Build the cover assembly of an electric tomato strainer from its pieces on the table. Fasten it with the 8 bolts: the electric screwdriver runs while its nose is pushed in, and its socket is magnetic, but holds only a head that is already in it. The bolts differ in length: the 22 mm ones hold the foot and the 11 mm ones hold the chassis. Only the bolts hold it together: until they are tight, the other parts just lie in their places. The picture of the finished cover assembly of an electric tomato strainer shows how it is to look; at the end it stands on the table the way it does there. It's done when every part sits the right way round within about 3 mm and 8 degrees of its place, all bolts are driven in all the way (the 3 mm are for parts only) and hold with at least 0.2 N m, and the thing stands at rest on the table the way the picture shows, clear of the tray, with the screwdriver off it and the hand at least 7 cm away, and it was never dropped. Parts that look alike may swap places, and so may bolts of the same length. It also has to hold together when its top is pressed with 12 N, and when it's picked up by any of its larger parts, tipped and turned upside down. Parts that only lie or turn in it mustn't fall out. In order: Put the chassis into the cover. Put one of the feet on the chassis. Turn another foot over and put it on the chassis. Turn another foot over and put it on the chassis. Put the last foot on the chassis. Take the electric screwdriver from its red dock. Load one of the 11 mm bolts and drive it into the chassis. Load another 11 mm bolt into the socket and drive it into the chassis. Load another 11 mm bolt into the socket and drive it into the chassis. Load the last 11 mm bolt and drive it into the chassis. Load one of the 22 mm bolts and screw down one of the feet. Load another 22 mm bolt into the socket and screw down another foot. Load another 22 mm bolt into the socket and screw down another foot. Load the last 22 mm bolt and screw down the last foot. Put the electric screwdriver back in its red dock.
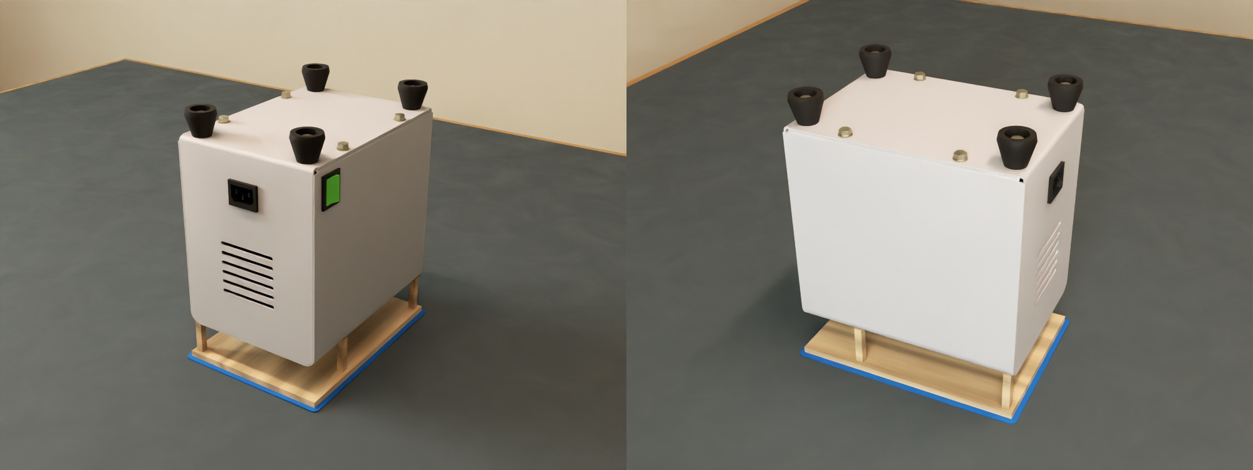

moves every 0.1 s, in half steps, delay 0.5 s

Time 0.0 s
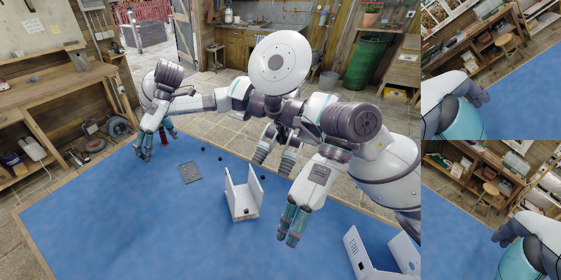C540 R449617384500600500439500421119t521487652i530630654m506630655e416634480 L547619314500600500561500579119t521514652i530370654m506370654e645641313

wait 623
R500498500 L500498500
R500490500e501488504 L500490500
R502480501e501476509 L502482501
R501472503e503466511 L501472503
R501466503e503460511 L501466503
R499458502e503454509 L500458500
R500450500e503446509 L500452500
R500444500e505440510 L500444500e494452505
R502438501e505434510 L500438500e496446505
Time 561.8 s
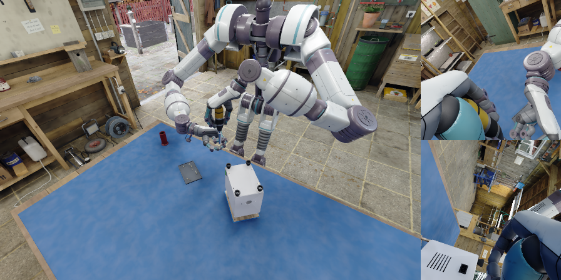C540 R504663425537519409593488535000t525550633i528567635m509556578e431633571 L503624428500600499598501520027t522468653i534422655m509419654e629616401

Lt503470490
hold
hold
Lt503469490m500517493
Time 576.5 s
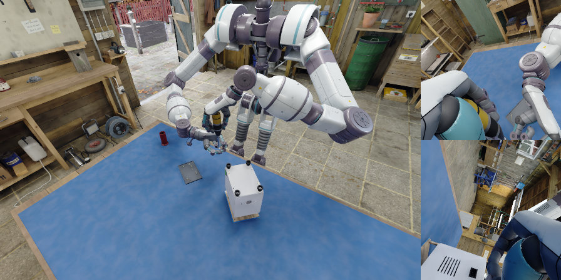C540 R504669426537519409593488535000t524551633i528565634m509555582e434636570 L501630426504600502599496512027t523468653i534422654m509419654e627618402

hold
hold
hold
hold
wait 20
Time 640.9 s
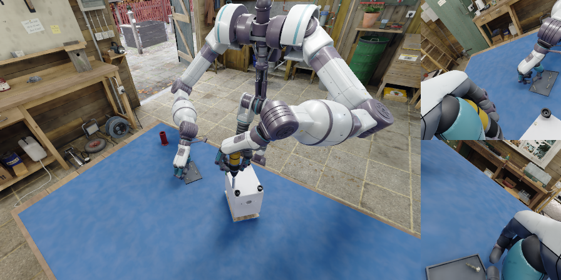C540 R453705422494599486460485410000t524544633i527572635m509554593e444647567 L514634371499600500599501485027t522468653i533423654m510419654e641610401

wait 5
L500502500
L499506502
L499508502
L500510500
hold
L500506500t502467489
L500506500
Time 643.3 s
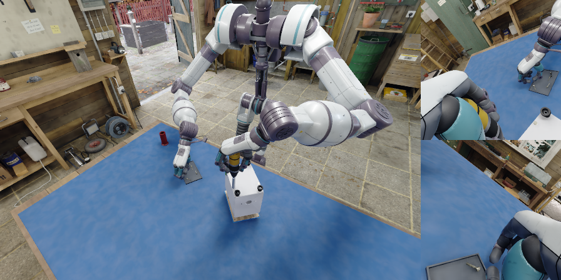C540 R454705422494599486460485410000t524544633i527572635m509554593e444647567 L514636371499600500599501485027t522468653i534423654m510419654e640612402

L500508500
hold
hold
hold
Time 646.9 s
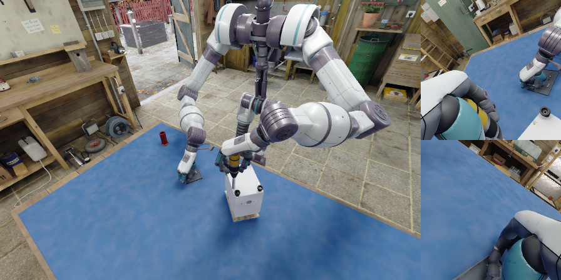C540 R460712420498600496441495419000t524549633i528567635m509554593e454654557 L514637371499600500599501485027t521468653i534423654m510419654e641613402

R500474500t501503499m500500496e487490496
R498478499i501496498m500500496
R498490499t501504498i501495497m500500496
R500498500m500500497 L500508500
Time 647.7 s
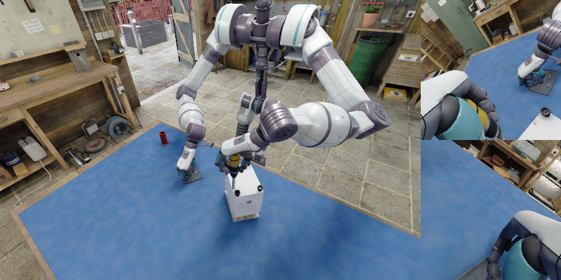C540 R460705420497600496441495419000t524549633i528566635m509554584e452652557 L514637371499600500599501485027t522468653i533423654m510419654e641613402

L500510500
hold
hold
L501508498
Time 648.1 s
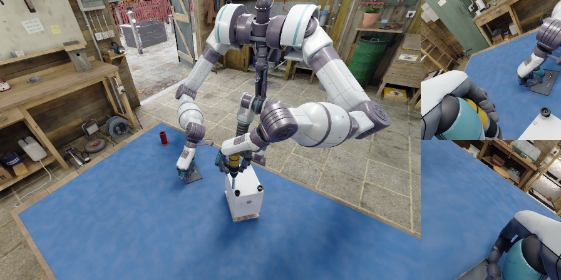C540 R460705420498600496441495419000t524549633i528566635m509554580e452652557 L514636371499600500599501485027t522468653i533423654m510419654e641613402

L501498498
L503488499
L503476499
L501460498
L502450501t503466488m498519492
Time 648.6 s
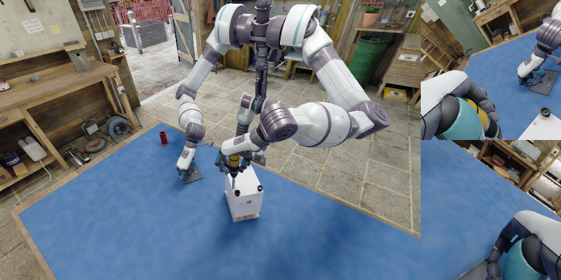C540 R460705420498600496441495419000t524549633i528566635m509555578e452652557 L514637371499600500599501485027t522468653i533423654m510419654e641613402

L503460505t503466489i498513496
L501478504
L500490500
Lt502467489
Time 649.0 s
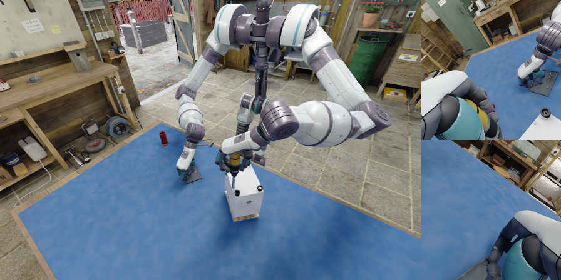C540 R459705420498600496441496419000t524549633i528566635m509555578e452652557 L514633370499600500599501485027t522468653i533423654m510419654e641612402

Lt502468489m499518492
Lt501469490m499518493
Li498513496
hold
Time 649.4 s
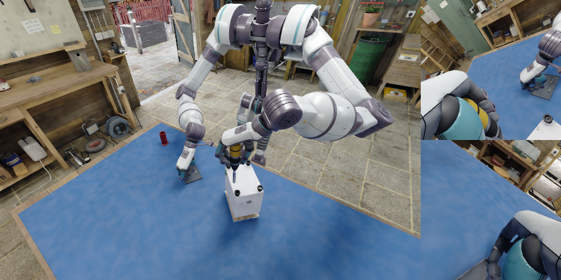C540 R459705420498600496441495419000t524549633i528566635m509555578e452652557 L515626371499600500599501485027t523468653i533422654m509419654e640609400

hold
hold
hold
Lm500517493
Lt501470491
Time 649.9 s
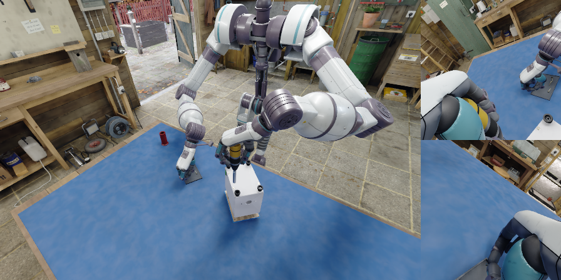C540 R460705420498600496441496419000t524549633i528566635m509555578e452652557 L515626371499600500599501485027t522468653i533422655m509419654e640609400

hold
Li498512496
hold
Lt500471491
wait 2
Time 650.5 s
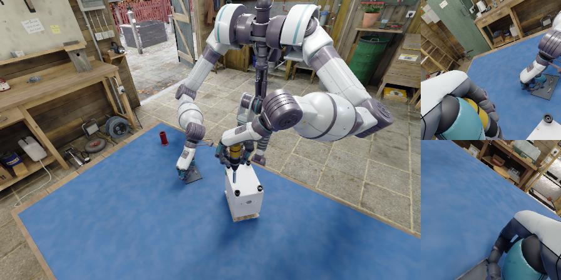C540 R460705420498600496441496419000t524549633i528566635m509555578e452652557 L515626371499600500599501485027t522468653i533422655m509419654e640609400

hold
hold
Lt501470490
hold
hold
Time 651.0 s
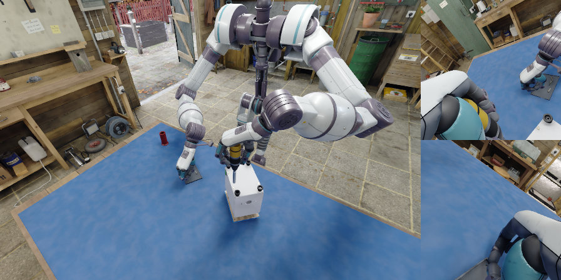C540 R460705420498600496441496419000t524549633i528566635m509555578e452652557 L515626371499600500599501485027t522468653i533422654m510419654e640609400

Lt501469490
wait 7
Rt501504499
hold
hold
hold
hold
Li499512496
hold
hold
hold
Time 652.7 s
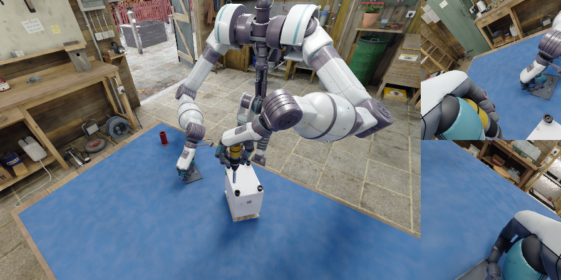C540 R460705420498600496441496419000t524549633i528566635m509555578e452652557 L515626371499600500599501485027t522468653i533422654m510418654e640609400

Lt501470490
hold
hold
hold
hold
Lt502470490
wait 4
Rt502504499
hold
hold
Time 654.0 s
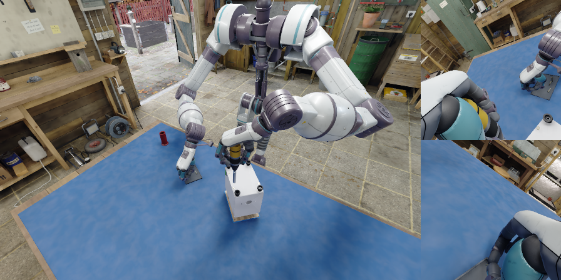C540 R460705420498600496441496419000t524549633i528566635m509555578e452652557 L515626371499600500599501485027t522468653i534423654m510418654e640609400

hold
hold
hold
hold
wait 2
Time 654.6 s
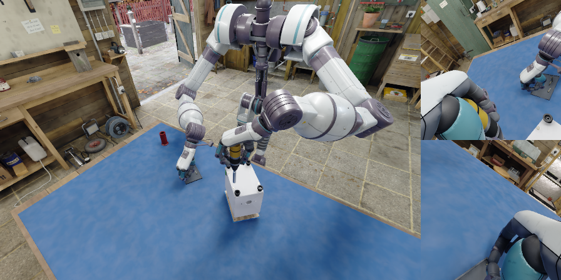C540 R460705420498600496441496419000t525550633i528567635m509555578e452652557 L515626371499600500599501485027t522468653i534423654m510418654e640609400

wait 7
Ri501494496
hold
hold
Rt500503498 Lt503470490
hold
hold
hold
Lt501470490
hold
hold
hold
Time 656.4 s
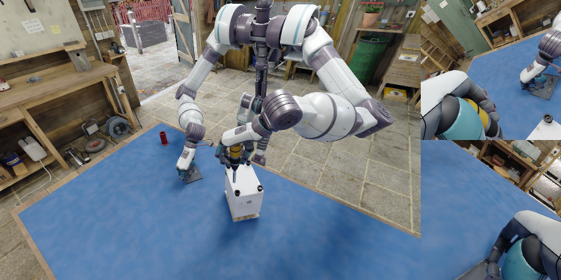C540 R460705420498600496441496419000t525549633i528566635m509555578e452652557 L515626371499600500599501485027t523468653i534422654m510419654e640609400

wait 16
Lt500470490
hold
hold
hold
Lm498518493
hold
hold
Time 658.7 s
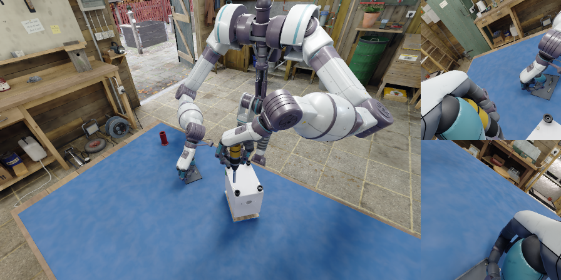C540 R460705420498600496441496419000t525549633i528566635m509555578e452652557 L515626371499600500599501485027t523468653i534422654m510418654e640609400

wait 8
R502496501
R506480500501496504500
R515464498501492511500
R525460501502488521500
R534466504503484530500t500503499
R538470506502482532500
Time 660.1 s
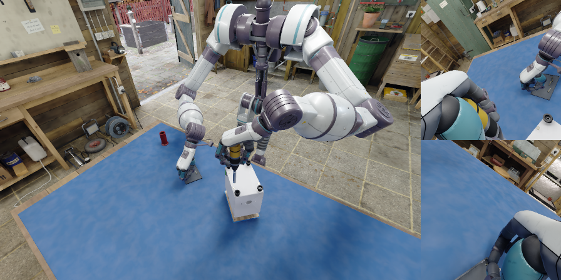C540 R460705420498600496441496419000t525549633i528566635m509555578e452652557 L515626371499600500599501485027t522468653i534422654m508418654e640609400

R539470504502480532500
R538472506502480532500
R541470504502480532500e495492484 L499496504
R540472506502480532500 L497496518
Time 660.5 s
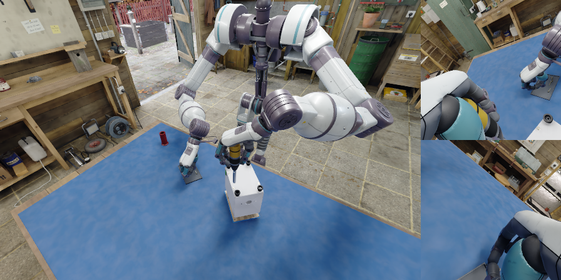C540 R463698420487599497448490415000t525549633i528566635m509555578e451651556 L515626371499600500599501485027t522467653i534422654m508418654e640609400

R540472506502480532500 L494494534
R539476508502480532500 L491494550
R537472508502480532500 L488490559
R535472509502480532500 L486490565
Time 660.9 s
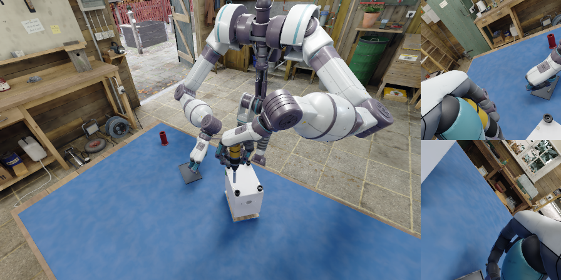C540 R471690421461592494467480408000t525549633i528566635m509555578e450650553 L515626371499600500599501485027t522467653i534422654m508418654e640609400

R537474509502480532500e493490483 L485490569
R537476509502482532500 L483490574501500503500
R537474509502482532500 L483490574
R537474509502480532500 L482492576
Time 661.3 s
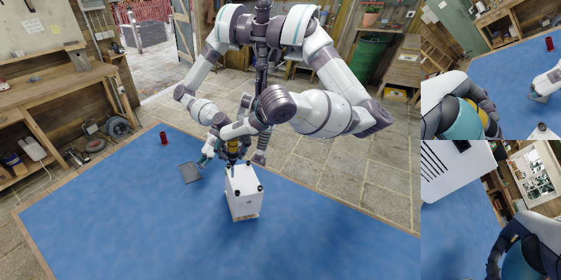C540 R479684422441580488486475404000t525549633i528566635m509555578e450649550 L513625380499600500599501485027t522467653i534422654m508418655e640610401

R536472507502480532500 L480488578
R534472506502480532500e491486481 L482486578
R534476506502480532500 L485486575
R534476506501480532500 L486488573
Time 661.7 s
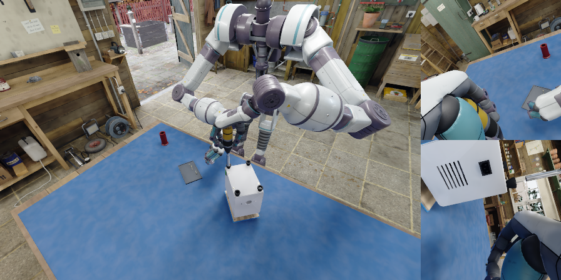C540 R486678424426564479506476403000t525549633i528566635m509555578e449648547 L509624396498600500599502486027t522467653i534422654m508418655e639612401

R535476509501480532500 L487490569
R533476508502482532500 L490494560
R530478505501484530500e490484480 L491502550
R526484504502486521500 L495512530
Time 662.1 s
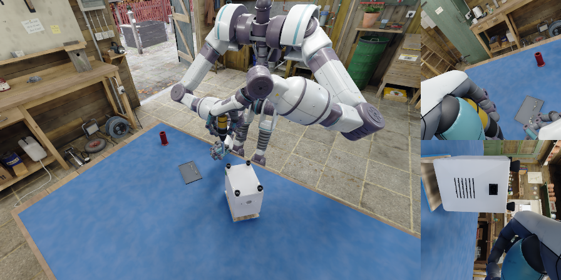C540 R494671425416545468526482405000t525549633i528566635m509555578e447645543 L506622412498600500599502486027t522467653i534422654m508418655e635614401

R518488502502490515500 L498520512
R508494500 L501514504
hold
R500498500500500500500 L500496500499500502500
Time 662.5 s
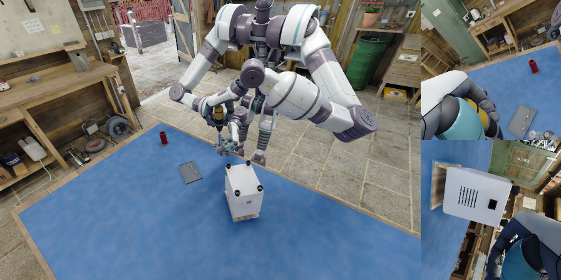C540 R501665426413525457542491410000t525549633i528566635m509555578e445643540 L503621426498600500599502486027t522467653i534422654m508418655e630617402

Li497512496
hold
hold
Lt501470490m500518492
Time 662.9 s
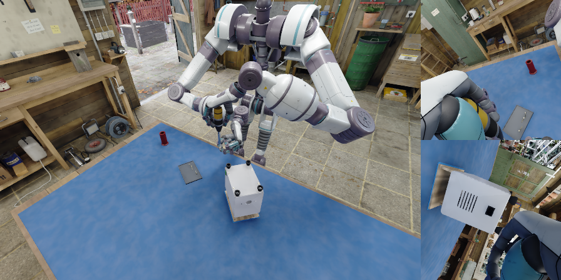C540 R503663426414520453547494412000t525549633i528566635m509555578e444642539 L503624427498600500599502485027t522467653i534422654m508418655e630618403

Lt501469490
hold
hold
hold
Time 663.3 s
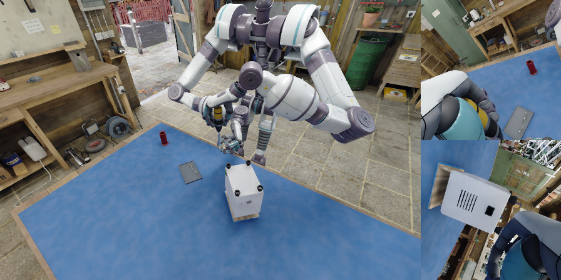C540 R503663426414520453547495412000t525549633i528566635m509555578e444642539 L503624427497600500599503485027t522467653i533422654m508419654e630619403

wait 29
Li499512496
hold
Lt500470490
hold
hold
hold
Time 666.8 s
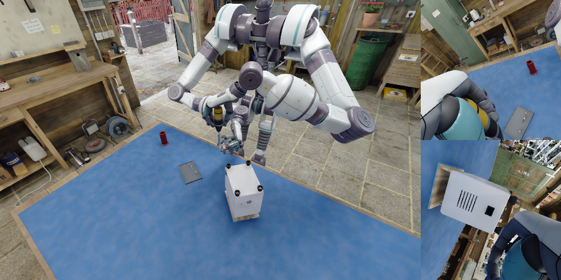C540 R503663426414520453547495412000t525549633i528566635m509555578e444642539 L503624427497600500599503485027t522468653i533422654m509418654e630619403

Lt501470490
hold
Lt502470490
hold
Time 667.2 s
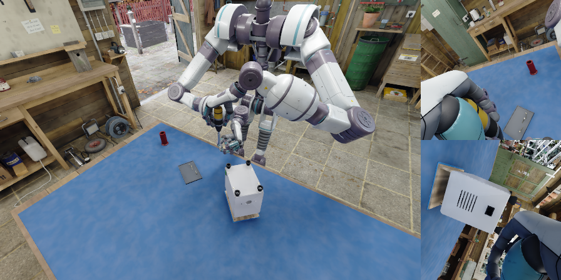C540 R503663426414520453547495412000t525549633i528566635m509555578e444642539 L503624427497600500599503485027t522468653i534423654m510418654e630619403

hold
hold
hold
Ri501494496
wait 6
Lt503470490
hold
hold
hold
hold
L500500500500502500500
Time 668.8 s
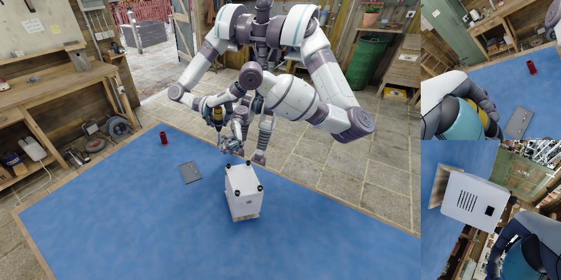C540 R503663426414520453547495412000t525549633i528566635m509555578e444642539 L503624427497600500599503485027t522468653i534423654m510418654e630619403

L502504501500504500500t502469490
L502508501500504500500
L502508501500504500500
L502508501500504500500
Rt499503499 L503508499500504500500
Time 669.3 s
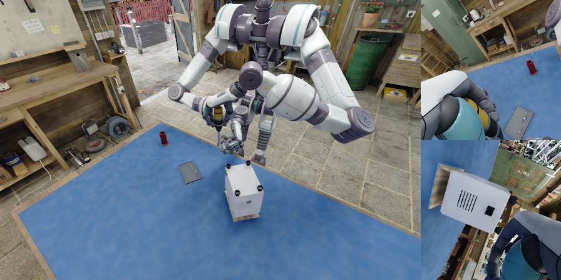C540 R503663426414520453547495412000t525549633i528566635m509555578e444642539 L503624427497600500599503485027t523468653i534423654m510418654e630619403

L502508501500504500500
L502508501500504500500
L501508503
L501504503
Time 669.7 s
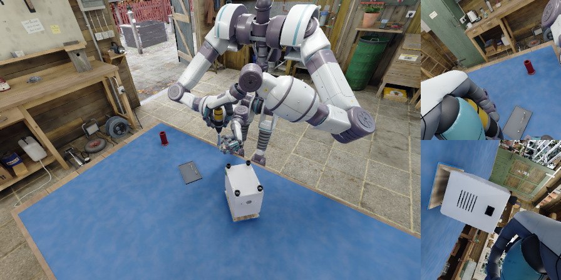C540 R503663426414520453547495412000t525549633i528566635m509555578e444642539 L503626427497600500598503482027t523468653i534423654m510418654e631619403

L499502502
L500500500
L500500500
L500500500
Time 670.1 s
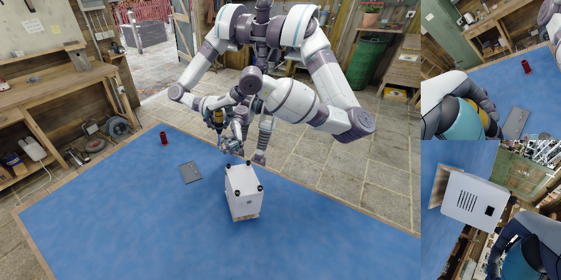C540 R503663426414520453547495412000t525549633i528566635m509555578e444642539 L504628427497600500598503479027t523468653i534423654m510418654e632620404

L500502500
hold
L500502500
L500502500
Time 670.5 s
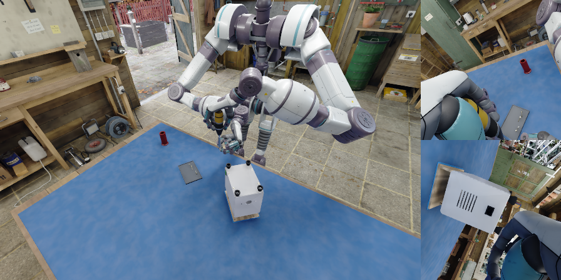C540 R503663426414520453547495412000t525549633i528566635m509555578e444642539 L504629428497600500598503479027t523468653i534423654m510418654e633620404

Rt500503499 L500498500
hold
hold
hold
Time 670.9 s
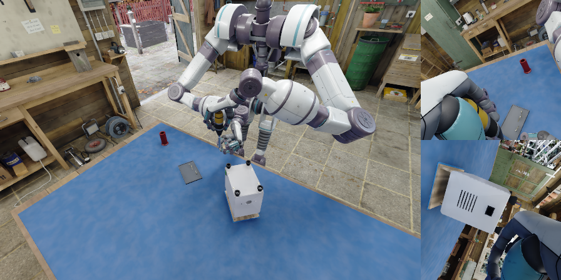C540 R503663426414520453547495412000t525549633i528566635m509555578e444642539 L504630427497600500598503479027t523468653i534423654m510418654e633620404

hold
hold
hold
hold
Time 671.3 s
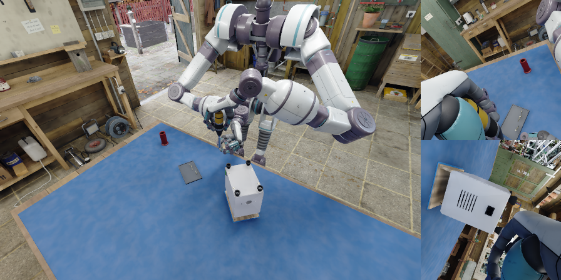C540 R503663426414520453547495412000t525549633i528566635m509555578e444642539 L503630427497600500598503479027t523468653i534423654m510418654e633620404

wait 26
L502498501
L504498499
L504500501
L501500504
L497500503
L494500500
Rt501503499 L497500497
L499500496
L503500497
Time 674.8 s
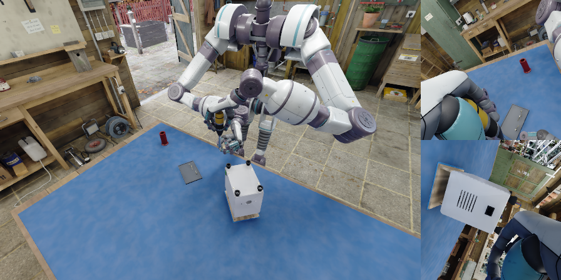C540 R503663426414520453547495412000t525549633i528566635m509555578e444642539 L504630428497600500598503479027t523468653i534423654m510418654e633620405

L504500501
L503500503
L501500504
hold
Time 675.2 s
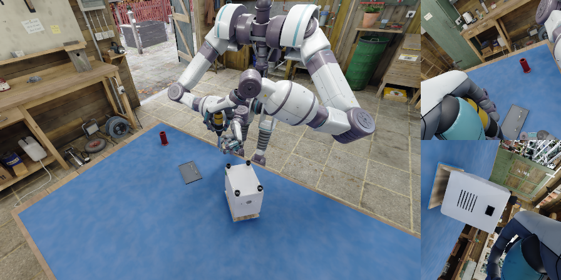C540 R503663426414520453547495412000t525549633i528566635m509555578e444642539 L503631427498600500598502479027t523468653i534423654m510418654e633621405

hold
L499500497
hold
L500498500
